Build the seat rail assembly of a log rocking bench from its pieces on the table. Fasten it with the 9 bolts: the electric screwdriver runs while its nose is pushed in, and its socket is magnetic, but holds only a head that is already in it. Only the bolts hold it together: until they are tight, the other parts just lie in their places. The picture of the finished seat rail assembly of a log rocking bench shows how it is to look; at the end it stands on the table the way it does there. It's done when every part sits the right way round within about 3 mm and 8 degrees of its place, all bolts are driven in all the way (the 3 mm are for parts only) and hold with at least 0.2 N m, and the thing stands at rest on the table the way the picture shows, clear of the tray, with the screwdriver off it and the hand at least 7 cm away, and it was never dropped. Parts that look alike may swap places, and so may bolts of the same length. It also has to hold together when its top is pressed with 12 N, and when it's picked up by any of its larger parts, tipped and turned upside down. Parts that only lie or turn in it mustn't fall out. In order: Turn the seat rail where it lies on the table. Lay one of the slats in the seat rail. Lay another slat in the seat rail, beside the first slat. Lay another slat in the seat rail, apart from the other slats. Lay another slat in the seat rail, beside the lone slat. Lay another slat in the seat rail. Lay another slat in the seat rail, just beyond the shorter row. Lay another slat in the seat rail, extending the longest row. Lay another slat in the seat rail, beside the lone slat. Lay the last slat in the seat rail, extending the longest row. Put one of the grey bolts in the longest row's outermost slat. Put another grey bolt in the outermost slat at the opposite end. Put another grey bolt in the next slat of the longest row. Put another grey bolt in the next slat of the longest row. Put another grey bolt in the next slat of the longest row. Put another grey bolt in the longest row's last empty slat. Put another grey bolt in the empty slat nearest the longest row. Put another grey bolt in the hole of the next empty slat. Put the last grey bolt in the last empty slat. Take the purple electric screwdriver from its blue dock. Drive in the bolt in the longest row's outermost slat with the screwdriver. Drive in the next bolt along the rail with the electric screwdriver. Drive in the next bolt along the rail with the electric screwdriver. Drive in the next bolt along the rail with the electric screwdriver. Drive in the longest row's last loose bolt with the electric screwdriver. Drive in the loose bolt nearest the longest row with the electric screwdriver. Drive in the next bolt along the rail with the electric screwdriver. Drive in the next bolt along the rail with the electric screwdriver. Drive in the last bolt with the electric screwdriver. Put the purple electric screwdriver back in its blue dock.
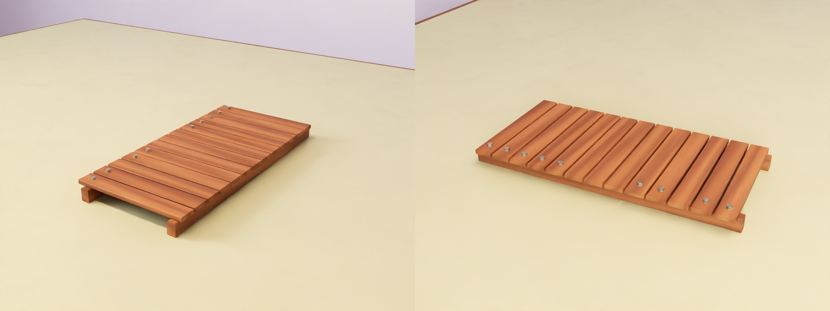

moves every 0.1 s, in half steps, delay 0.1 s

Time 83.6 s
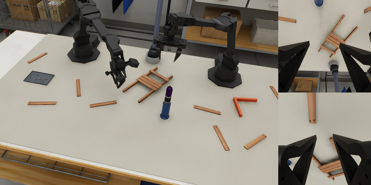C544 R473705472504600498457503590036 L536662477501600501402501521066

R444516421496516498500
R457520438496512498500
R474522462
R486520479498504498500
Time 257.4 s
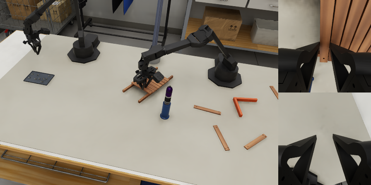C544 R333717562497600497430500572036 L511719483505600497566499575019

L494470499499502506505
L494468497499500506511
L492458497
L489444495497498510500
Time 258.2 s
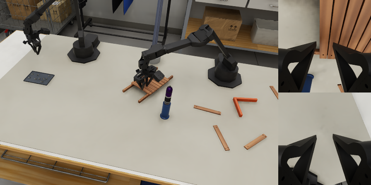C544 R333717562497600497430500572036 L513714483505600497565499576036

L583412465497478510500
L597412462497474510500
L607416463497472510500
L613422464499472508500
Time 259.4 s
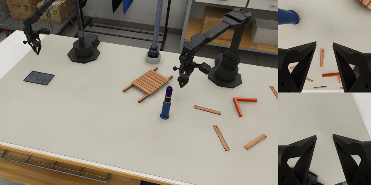C544 R333717562497600497430500572036 L563693464503600498526501597036

L615468442498470504500
L612476438498468504500
L607484431496468504500
L599490423496468504500
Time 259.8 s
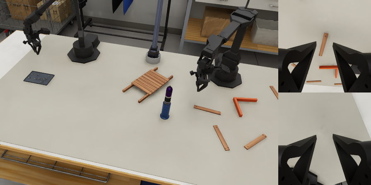C544 R333717562497600497430500572036 L582690454503600500509500600036

L594496420496470504500
L594502418496470504500
L591510412496470504500
L589512408496468504500
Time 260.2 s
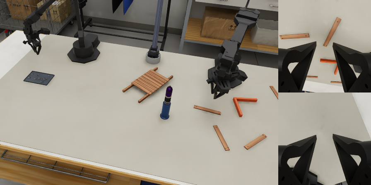C544 R333717562497600497430500572036 L598692442503600500491500600036

L587514405496470504500
L584516403494470503500
L584518403494470503500
L584518403496470502500
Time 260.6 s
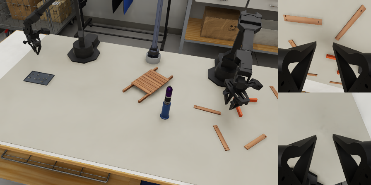C544 R333717562497600497430500572036 L613696428502600501474499597036

L584522401496470502500
L582524397496470502500
L576528402496472502500
L571530408496474502500
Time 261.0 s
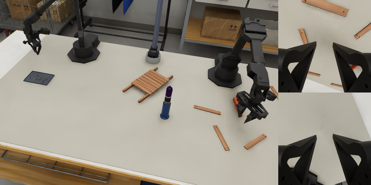C544 R333717562497600497430500572036 L625701415501600501461499592036

L560532423496478500500
L548532441494482501500
L532530460
L518524476496494500500
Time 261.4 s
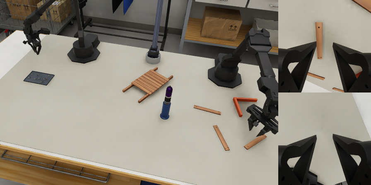C544 R333717562497600497430500572036 L636709403500600502448499585036

L509514487
L503502490
hold
hold
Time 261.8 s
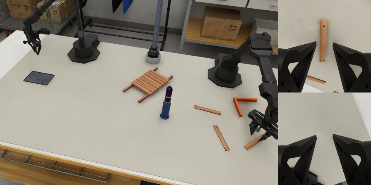C544 R333717562497600497430500572036 L637713401500600502447499585036

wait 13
L501494494
L501502494
L503512494
L504522496
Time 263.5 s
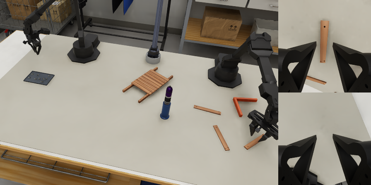C544 R333717562497600497430500572036 L637714401500600501447499585036

L503528494
L503532494
L503532494
L503528494
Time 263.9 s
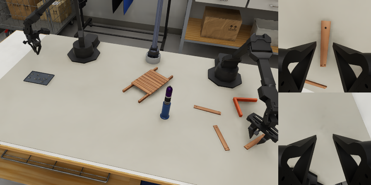C544 R333717562497600497430500572036 L638720400500600501447499585036

L504520496
hold
L502502498
hold
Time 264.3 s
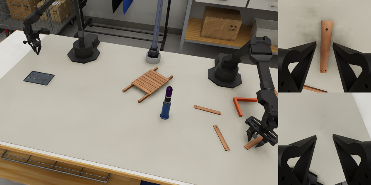C544 R333717562497600497430500572036 L638724400500600501447499585036

hold
L502496498498500500464
hold
hold
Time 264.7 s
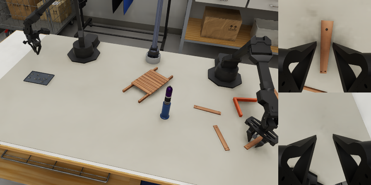C544 R333717562497600497430500572036 L638724400500600501447499585026

hold
hold
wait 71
R492486499498500504503 L501482494496500500500
R490472497 L503462486492500499500
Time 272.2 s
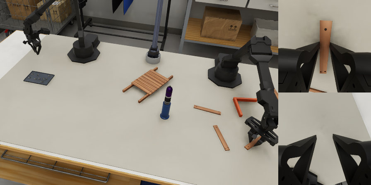C544 R333717562497600497430500572038 L638724400500600501447499585019

R499460494496498504496 L499442486490500501500
R517448490494496503500 L493426489490502503500
R538440482490490501500 L482410498491502507500
R562438475483486496500 L465402514491502513500
